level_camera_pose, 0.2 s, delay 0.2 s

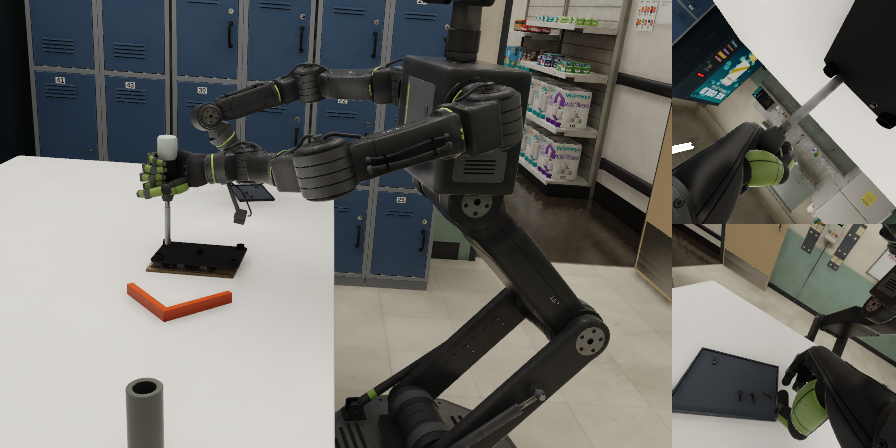R -190 466 1679, 4 98 17, 100 -5 4, 0, tips 18 36 106, 19 58 108, 6 44 74, -10 40 66, -22 39 60. L -355 349 1204, -74 5 -67, 66 -16 -74, 0, tips 35 -65 102, 20 -37 69, 6 -36 69, -9 -31 66, -21 -29 65. Base. Camera 507, 2 31 95, 100 -7 0
R453617670504598517600495504000t500500500i500500500m500500500r500500500l500500500 L411587551426505433566484426000t500500500i500500500m500500500r500500500l500500500 B500500500

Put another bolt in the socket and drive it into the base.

R452617670504598517600495504000t500501500m500500499 L411587550426505433565484426000t498496497i502492487m500493489r499489483l498489482
